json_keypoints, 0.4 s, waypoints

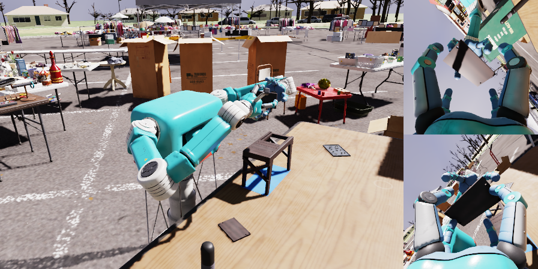R 421 -14 449, 0 100 0, -1 0 -100, 80, tips 0 -46 123, 50 0 123, 0 47 123, -50 0 123. L 421 30 449, 0 -100 0, 0 0 -100, 120, tips 0 67 123, 67 0 123, 0 -67 124, -67 0 123. Base. Camera 825 -938 722, -55 75 -38, 81 58 -2
{"right": {"points": [421.1, -134.4, 449.4, 421.7, -14.4, 499.4, 420.7, -14.4, 399.6], "thumb": [0.0, -46.4, 123.0], "index": [50.2, 0.0, 123.2], "middle": [0.0, 46.8, 122.9], "ring": [-49.9, 0.0, 123.2]}, "left": {"points": [421.3, 149.7, 448.7, 421.0, 29.5, 378.9, 421.6, 30.0, 519.2], "thumb": [0.0, 66.8, 123.0], "index": [66.8, 0.0, 123.2], "middle": [0.0, -66.9, 123.6], "ring": [-66.7, 0.0, 123.3]}, "base": [0.0, 0.0, 0.000]}

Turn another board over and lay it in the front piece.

{"right": {"points": [421.3, -134.4, 449.4, 421.8, -14.4, 499.7, 420.8, -14.4, 399.3], "thumb": [0.0, -47.3, 123.1], "index": [9.6, 0.0, 112.6], "middle": [0.0, 47.2, 123.2], "ring": [-9.5, 0.0, 112.2]}, "left": {"points": [422.2, 133.2, 447.9, 421.7, 12.8, 378.4, 422.6, 13.7, 519.0], "thumb": [0.0, 67.7, 123.0], "index": [66.9, 0.0, 123.1], "middle": [0.0, -67.0, 123.5], "ring": [-66.8, 0.0, 123.2]}, "base": [0.1, 0.0, 0.000]}
